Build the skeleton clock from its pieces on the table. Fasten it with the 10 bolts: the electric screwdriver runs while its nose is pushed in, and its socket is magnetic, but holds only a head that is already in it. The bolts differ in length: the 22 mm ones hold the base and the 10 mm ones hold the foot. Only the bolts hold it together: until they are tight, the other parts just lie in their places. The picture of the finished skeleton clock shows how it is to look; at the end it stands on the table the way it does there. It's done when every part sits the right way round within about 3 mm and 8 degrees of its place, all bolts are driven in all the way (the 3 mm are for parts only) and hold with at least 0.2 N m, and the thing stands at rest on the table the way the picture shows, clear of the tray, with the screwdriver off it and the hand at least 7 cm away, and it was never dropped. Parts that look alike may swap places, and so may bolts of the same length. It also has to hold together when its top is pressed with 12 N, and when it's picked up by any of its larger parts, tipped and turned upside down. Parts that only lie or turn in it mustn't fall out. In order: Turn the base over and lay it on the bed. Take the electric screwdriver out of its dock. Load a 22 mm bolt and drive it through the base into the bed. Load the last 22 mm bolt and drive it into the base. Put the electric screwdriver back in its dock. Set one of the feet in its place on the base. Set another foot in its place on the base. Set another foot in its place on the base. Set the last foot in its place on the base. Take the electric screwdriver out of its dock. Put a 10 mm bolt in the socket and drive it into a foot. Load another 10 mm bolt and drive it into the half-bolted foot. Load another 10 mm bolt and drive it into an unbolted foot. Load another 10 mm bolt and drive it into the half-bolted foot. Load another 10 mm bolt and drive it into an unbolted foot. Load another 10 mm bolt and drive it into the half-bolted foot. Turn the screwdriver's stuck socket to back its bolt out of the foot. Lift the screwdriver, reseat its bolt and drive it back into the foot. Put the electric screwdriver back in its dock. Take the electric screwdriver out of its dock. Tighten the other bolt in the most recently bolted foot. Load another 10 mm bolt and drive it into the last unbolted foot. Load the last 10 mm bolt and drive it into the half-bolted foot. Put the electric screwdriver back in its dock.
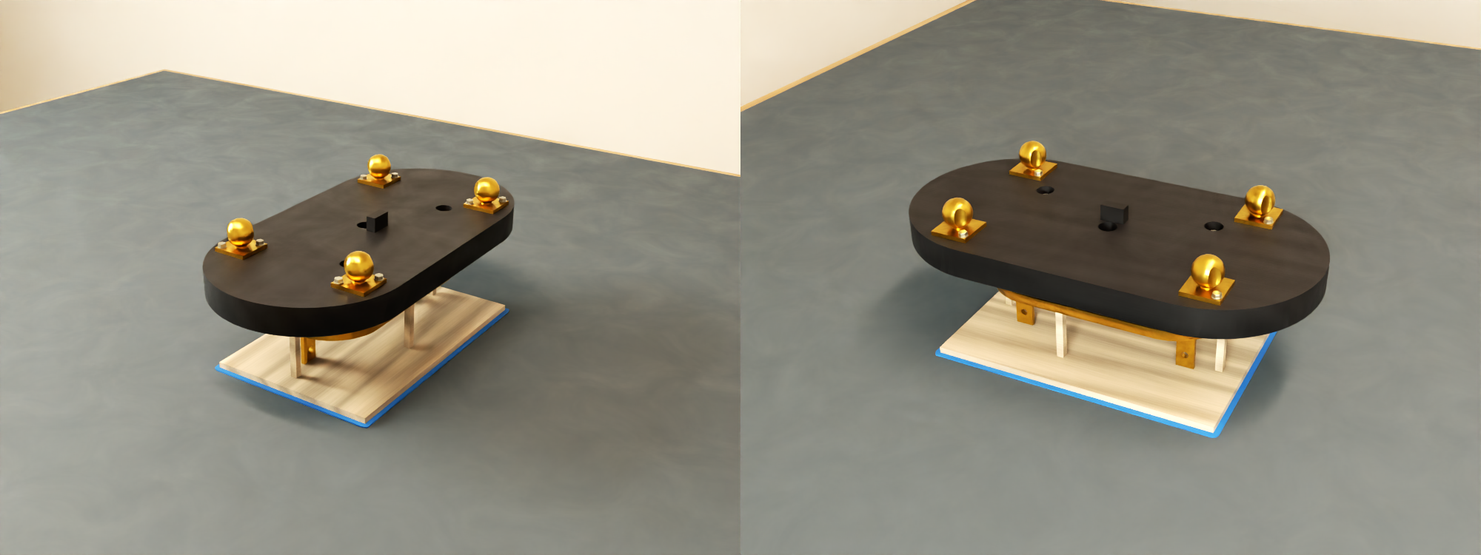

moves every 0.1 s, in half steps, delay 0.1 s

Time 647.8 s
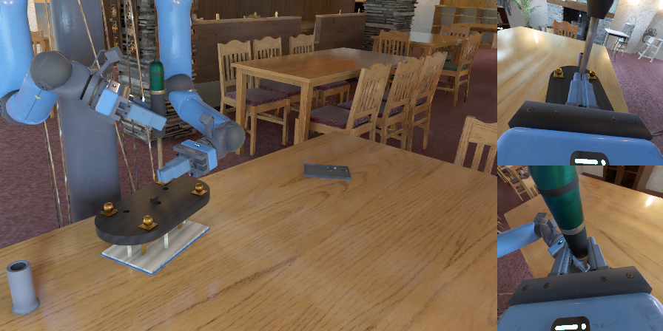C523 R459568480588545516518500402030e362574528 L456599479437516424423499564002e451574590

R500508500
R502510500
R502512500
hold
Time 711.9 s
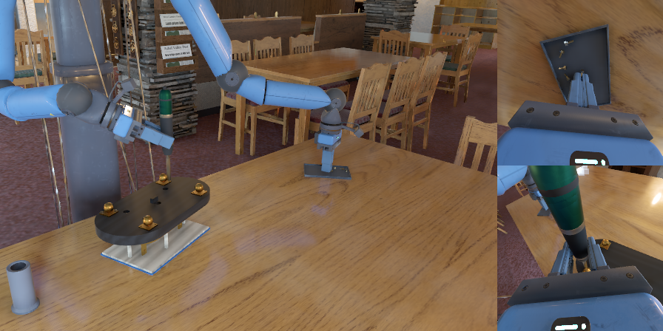C523 R458588508588545515518499402030e340570542 L571639590501600499452499412002e493564590

hold
R502516500
hold
R502514500
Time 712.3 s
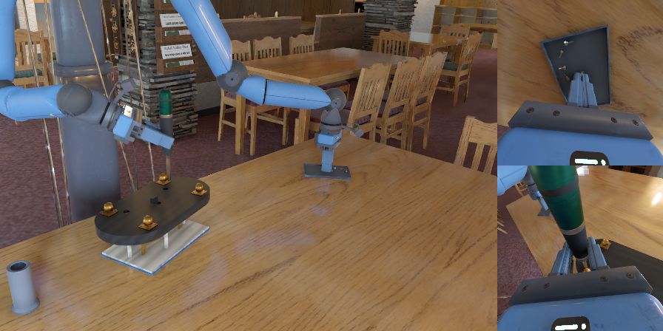C523 R458588508588545516518500402030e340570542 L571639590501600499452499412002e493564590

hold
hold
hold
R502514500
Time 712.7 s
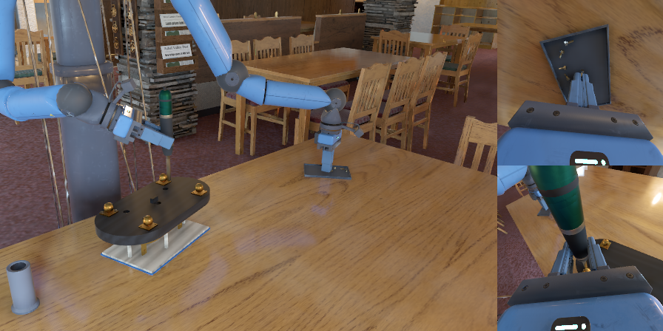C523 R458588508588545516518500402030e340570542 L571639590501600499452499412002e493564590

hold
hold
R502514500
hold
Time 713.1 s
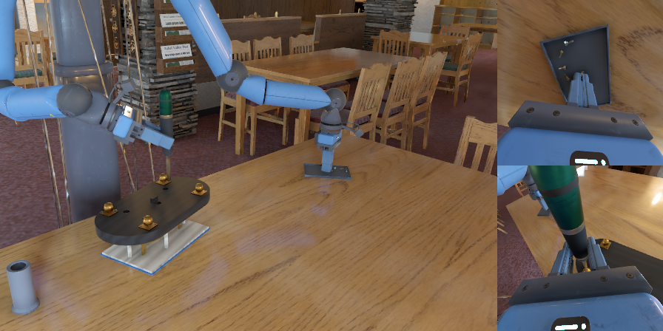C523 R458589508588545516518500402030e340570542 L571639590501600499452499412002e493564590

hold
hold
hold
hold
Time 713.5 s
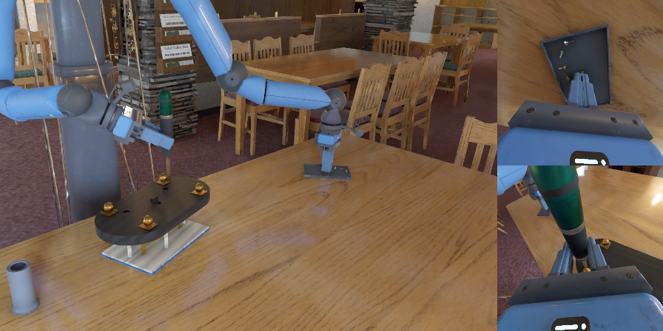C523 R458589508588545516518500402030e340570542 L571639590501600499452499412002e493564590

hold
R502514500
hold
hold
